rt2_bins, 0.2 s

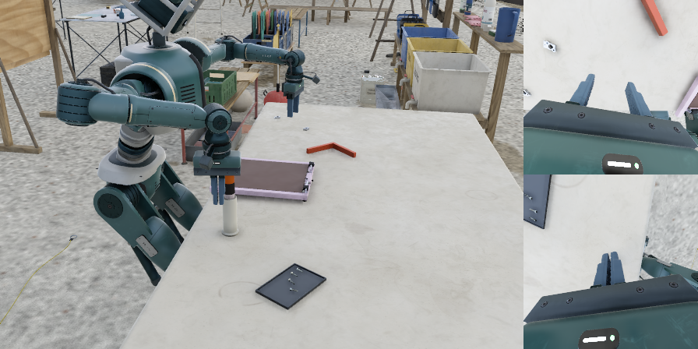R 300 -399 152, 0 0 -100, -99 -17 0, 3. L 395 446 124, -1 0 -100, -23 -97 0, 56. Base. Camera 589 -1530 738, -14 90 -41, 99 16 1

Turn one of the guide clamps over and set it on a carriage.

0 128 128 128 128 128 128 241 135 161 118 129 127 123 125 128 128 128
